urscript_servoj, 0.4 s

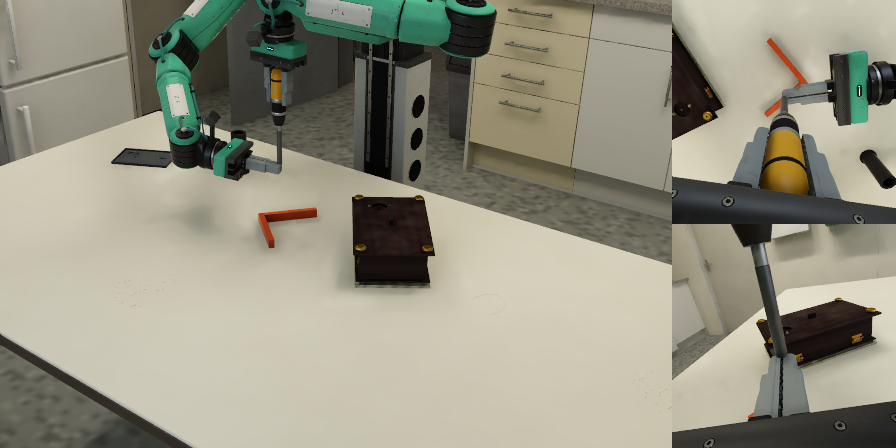R joints 52 13 -80 63 -30 57 -105, 549 146 140, -34 94 -10, 94 34 0, 1. L joints 82 40 -80 109 86 -96 69, 545 157 298, 0 -1 -100, 0 -100 1, 30. Torso joints 710. Base. Camera 1821 1258 860, -71 -53 -45, -60 80 1
servoj([0.9158, 0.2205, -1.4021, 1.1037, -0.5279, 1.0017, -1.8295]) # right
rq_move(253) # right
servoj([1.4272, 0.6996, -1.3933, 1.9102, 1.4937, -1.6822, 1.1981]) # left
rq_move(186) # left
set_torso([0.710])
set_base([0.000, 0.000, 0.0000])

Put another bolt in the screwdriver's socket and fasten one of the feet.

servoj([0.9183, 0.2166, -1.4035, 1.0959, -0.5279, 1.0132, -1.8295]) # right
rq_move(219) # right
servoj([1.4289, 0.6983, -1.3949, 1.9115, 1.4907, -1.6848, 1.1997]) # left
rq_move(209) # left
set_base([0.000, 0.000, -0.0001])
